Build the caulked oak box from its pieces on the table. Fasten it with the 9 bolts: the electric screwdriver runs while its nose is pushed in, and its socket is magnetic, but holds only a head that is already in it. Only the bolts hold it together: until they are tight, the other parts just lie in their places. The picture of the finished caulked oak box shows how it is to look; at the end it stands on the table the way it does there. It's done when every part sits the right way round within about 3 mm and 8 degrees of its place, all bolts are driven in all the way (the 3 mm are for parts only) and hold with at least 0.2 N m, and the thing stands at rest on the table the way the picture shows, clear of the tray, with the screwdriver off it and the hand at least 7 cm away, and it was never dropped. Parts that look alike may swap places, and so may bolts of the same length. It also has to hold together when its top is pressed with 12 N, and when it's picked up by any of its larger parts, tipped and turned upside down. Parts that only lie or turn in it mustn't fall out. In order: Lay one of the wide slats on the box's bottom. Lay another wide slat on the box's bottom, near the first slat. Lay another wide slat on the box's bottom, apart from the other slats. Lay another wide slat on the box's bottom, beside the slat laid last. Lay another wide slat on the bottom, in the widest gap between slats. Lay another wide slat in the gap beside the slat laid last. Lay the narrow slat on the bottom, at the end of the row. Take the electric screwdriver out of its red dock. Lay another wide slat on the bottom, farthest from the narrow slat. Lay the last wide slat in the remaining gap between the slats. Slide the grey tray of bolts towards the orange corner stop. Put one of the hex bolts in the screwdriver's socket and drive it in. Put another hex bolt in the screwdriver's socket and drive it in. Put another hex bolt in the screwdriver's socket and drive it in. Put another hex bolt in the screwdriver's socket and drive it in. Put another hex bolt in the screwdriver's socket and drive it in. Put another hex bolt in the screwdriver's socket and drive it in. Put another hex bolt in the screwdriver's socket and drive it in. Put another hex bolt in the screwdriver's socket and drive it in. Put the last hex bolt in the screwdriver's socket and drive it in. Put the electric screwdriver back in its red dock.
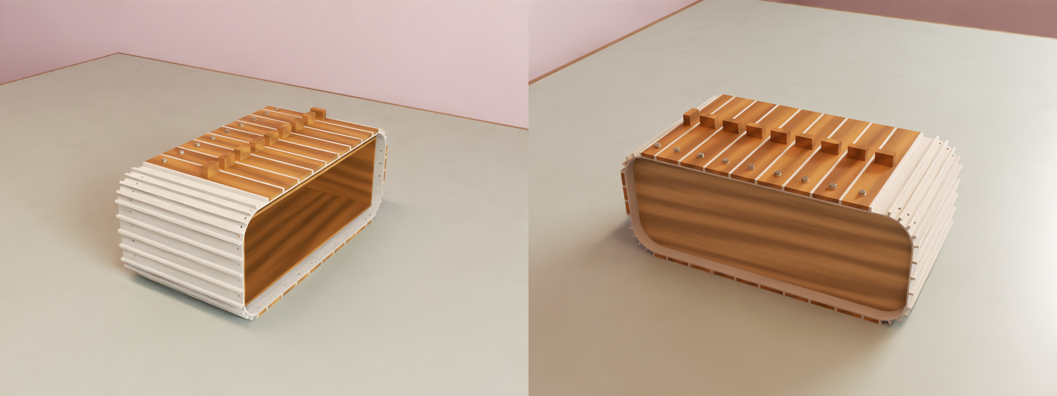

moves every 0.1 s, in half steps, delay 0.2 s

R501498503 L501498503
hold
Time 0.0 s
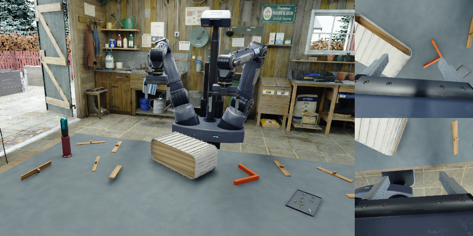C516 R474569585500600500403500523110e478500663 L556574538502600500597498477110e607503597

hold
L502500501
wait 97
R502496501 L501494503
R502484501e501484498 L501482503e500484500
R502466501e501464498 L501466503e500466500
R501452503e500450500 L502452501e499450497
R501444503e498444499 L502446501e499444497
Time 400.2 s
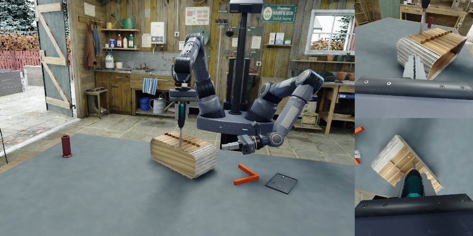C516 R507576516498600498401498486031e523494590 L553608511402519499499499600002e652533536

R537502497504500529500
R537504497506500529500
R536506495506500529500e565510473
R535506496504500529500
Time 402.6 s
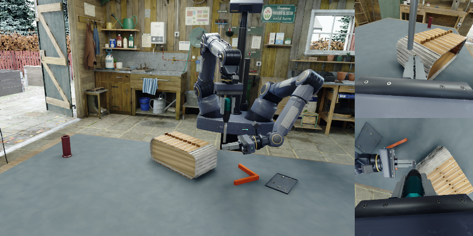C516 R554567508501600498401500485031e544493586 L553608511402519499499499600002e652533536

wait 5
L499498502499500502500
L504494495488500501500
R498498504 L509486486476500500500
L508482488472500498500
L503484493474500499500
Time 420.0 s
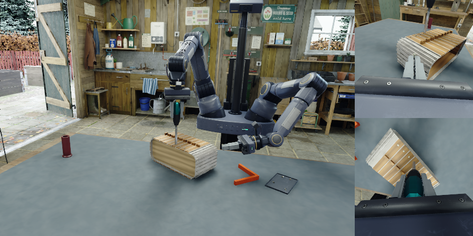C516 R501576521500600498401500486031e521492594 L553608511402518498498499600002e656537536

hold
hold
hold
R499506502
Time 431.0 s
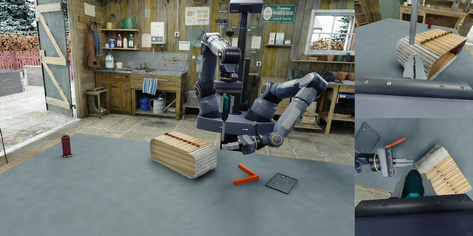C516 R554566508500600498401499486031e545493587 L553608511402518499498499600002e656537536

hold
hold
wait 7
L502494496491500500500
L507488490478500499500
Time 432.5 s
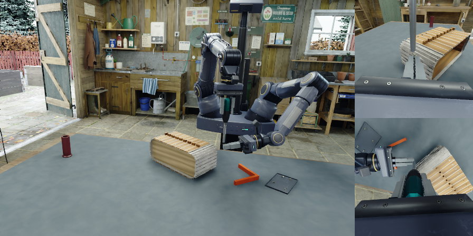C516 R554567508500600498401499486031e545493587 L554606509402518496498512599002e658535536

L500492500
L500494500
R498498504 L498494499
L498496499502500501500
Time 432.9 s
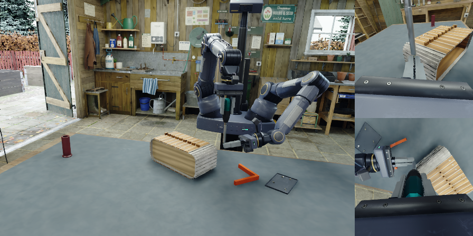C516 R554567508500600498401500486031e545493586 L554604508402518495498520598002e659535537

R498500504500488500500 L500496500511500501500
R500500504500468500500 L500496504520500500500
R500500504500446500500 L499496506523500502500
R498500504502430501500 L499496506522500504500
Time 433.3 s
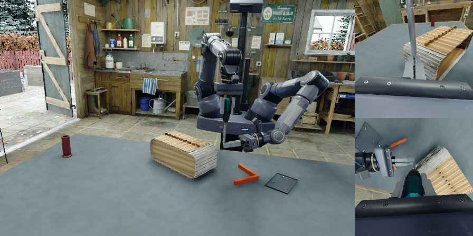C516 R554566508500600498402500482031e544493587 L554604507402519496499516599002e658534537

R498500504500418500500 L500498504517500501500
R498500504500414500500 L501498503
R500496504500414500500 L501498503502500501500
R501496503502412501500
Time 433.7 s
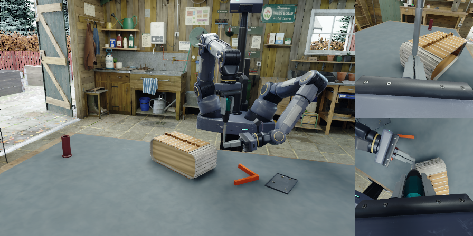C516 R554567508501600498422499438031e540493586 L554604508402518499499500600002e657534537

R501498503502418501500
R498498504500434500500
R498498504500476500500
R498496504500536500500
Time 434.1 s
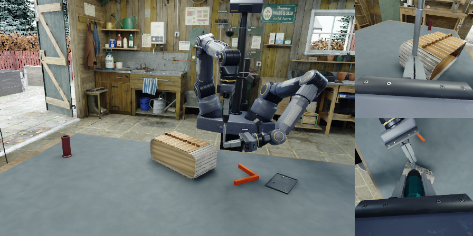C516 R555567508502600499473500404031e536495585 L554604508402518499499499600001e657534537

R501496503502576501500 L501500503
R501496503502592501500
R499496502502600501500e532494502
R499496502500600500500
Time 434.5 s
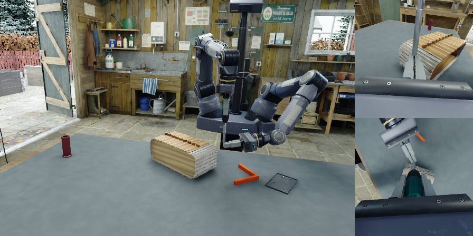C516 R554567508502600498460500408031e537494585 L554604508402518499499500600001e657534537

R499496502499594502500
R501496503501588503500
R499496502500564500500 L499498502
R499496502500530500500 L499496502
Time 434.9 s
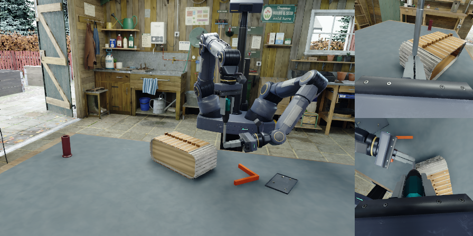C516 R554567508501600498409500458031e543493586 L554604508402518499499500600002e657534536

hold
hold
hold
hold
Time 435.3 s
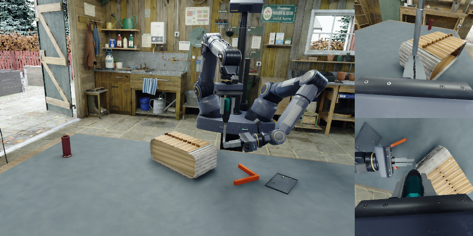C516 R554567508500600498401500486031e545493586 L554604508402518499499499600002e657534537

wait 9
L501498503500500500514
L501498503500500500508
hold
L499498502
hold
hold
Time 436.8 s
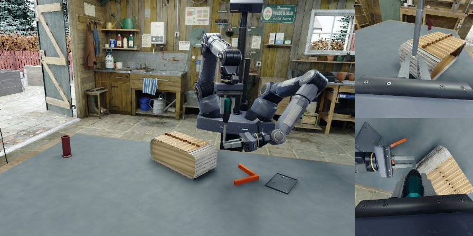C516 R554567508500600498401500486031e545493586 L554604508402518499499499600016e657533537

L501500503
L507502503
R498494504 L518502504
R493484506 L527500504
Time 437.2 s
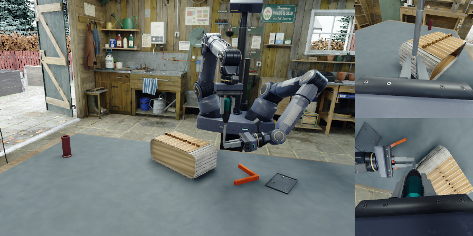C516 R554567508500600498401500486031e545493586 L554604508402518499499499600009e657533537

R482474509498500499500 L534500503500498496500
R457470517 L547504502501496483500
R432474528496500500500 L557510500502494468500
R412482536494500499500 L560520499504492449500
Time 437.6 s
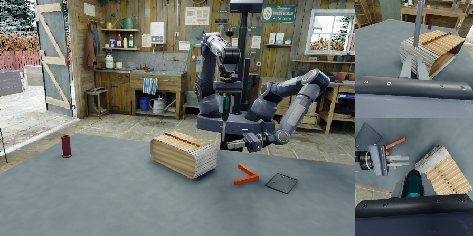C516 R552564509500600498401500486031e544492588 L560604508402519498498499600009e660532538

R408494541494500499500 L556526498505488438500
R406504540494500499500 L557526496506486435500
R404508539492500498500 L561526493509484434500
R405510538492500498500 L562524494511482434500
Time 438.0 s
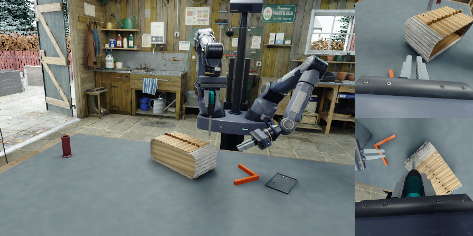C516 R535561515501600494401500485031e535487597 L572609508414551493491498600009e657515545

R403512537494500499500 L570524493513478435500
R403514537494500499500 L576522493516476437500
R406516536494500499500 L582522494517472440500
R422518530494500499500 L585524493518470447500
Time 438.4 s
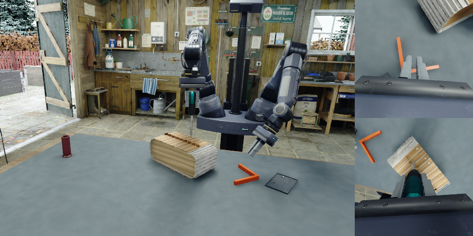C516 R512564524502599488401500485031e523484607 L589615506453588490475497597009e628500558

R440518525 L591528494519466454500
R465516514 L597530495517464464500
R487512509 L597530495513464477500
L595532496509466486500
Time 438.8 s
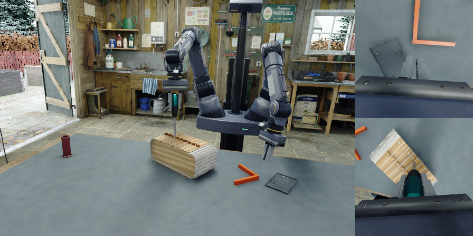C516 R497568529503599484401500485031e519485609 L605620505486599496455498589009e612503561

R501498503 L589536498505468494500
L576536498502474496500
L560534499501482498500
L536526499
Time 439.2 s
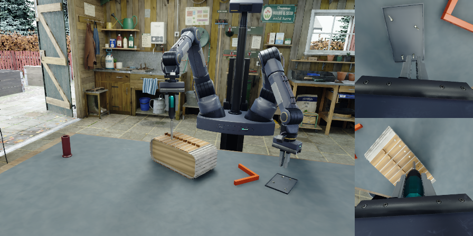C516 R495570530502599484401500485031e518485609 L625627504498600501434498575009e611510555

L518518500
L506508501498500499500
hold
hold
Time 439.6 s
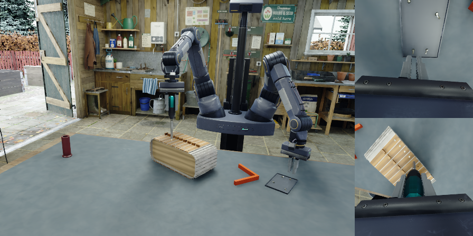C516 R495570530502599484401500485031e518485609 L633633503499600502428498569009e615514550

hold
hold
hold
hold
hold
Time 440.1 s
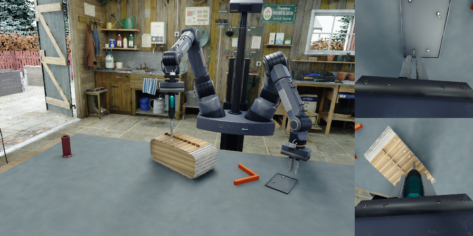C516 R495570530502599484401500485031e518485609 L634633503499600501428499569009e615514550

hold
hold
hold
hold
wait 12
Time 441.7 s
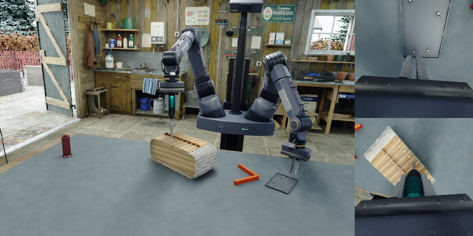C516 R495570530502599484401500485031e518485609 L634633503499600501428499569009e615514550

hold
hold
hold
hold
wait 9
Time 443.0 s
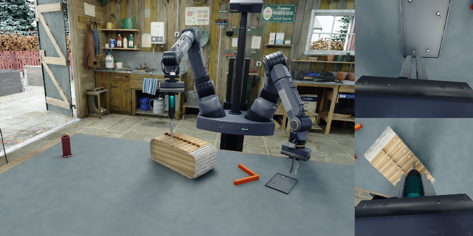C516 R495570530502599484401500485031e518485609 L634633503499600501428499569009e615514550

hold
R503500504 L499506497
R503504504 L496516494499498502500
R501508503 L494522493
R501508503 L496522494
R503508504 L497518496
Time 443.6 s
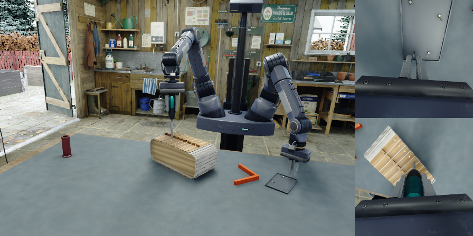C516 R495571530502599484401500485031e518485609 L633636502499600501427498568009e615516549

R503506504 L500514500500500500500
L502510501
R502498501 L502506501500500500490
R502498501 L499504502
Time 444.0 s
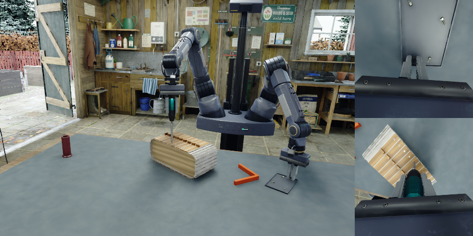C516 R495574530502599484401500485031e518485609 L632640501499600501427498568009e615519547

R501500503
hold
R500498504
R500498504
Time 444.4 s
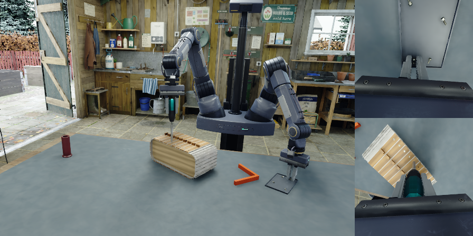C516 R495574530502599484401500485031e518486608 L632641501499600501427498568007e615520547

R500498504
L500498500
L497498496
L495498496
R502498501 L494498495500500500515
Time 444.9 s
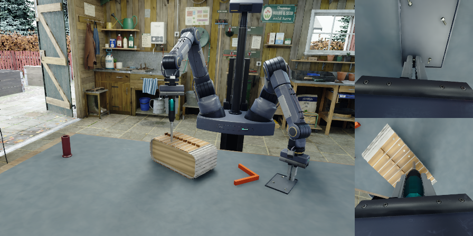C516 R495574530502599484401500485031e517485609 L632641501499600501427498568006e615520547

L495498496500500500505
hold
hold
hold
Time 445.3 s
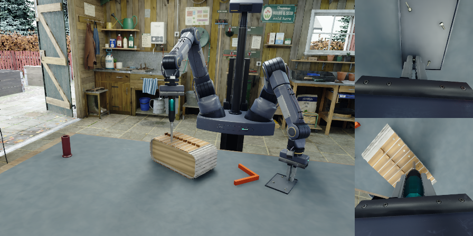C516 R495575530502599484401500485031e518486608 L631640500499600501427498568006e614521547

hold
hold
hold
hold
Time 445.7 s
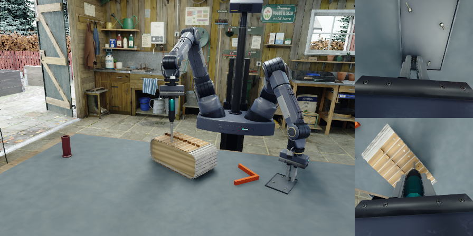C516 R495574530502599484401500485031e518486608 L631641500499600501427498568011e614521547

L501494503e492502503
L501484503500500500503
L503472504
L507464508
L508470511500500500495
L507482508
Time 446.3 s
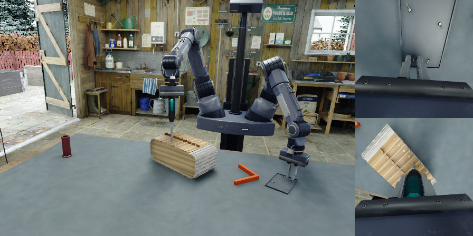C516 R495575530502599484401500485031e518486608 L631637500499600501427498568014e613519548

L506492505
L503498504500500500505
hold
hold
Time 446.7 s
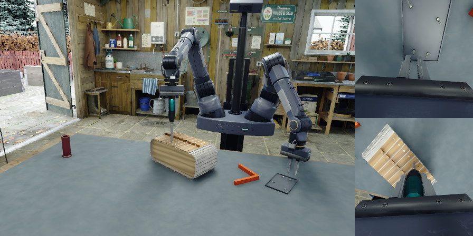C516 R495574530502599484401500485031e518486608 L632633502499600502427498568009e614516550

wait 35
L502502501
R502498496504500502500 L504512502
R502498490508500502500 L504522502
R504498486510502502500 L502526501
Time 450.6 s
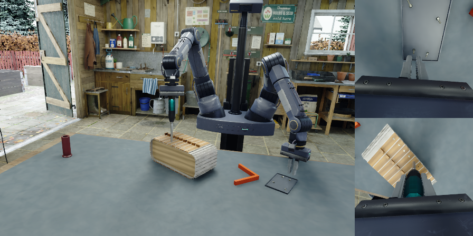C516 R495574530502599484401500485031e518486608 L632634502499600502427498568009e614516550

R504498486510502502500 L499522502
R503498488510500502500 L501514503
R502498490508500502500 L502510501
R502500492506500501500 L502506501
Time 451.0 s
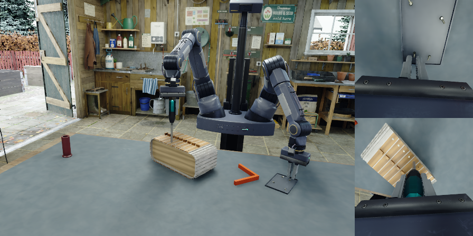C516 R496575527501600492401500486031e519488602 L633639502499600502427498568009e614519548

R502502496504500502500 L502504501
R503502499 L501502503
R502504501 L501502503499500502491
R501508503
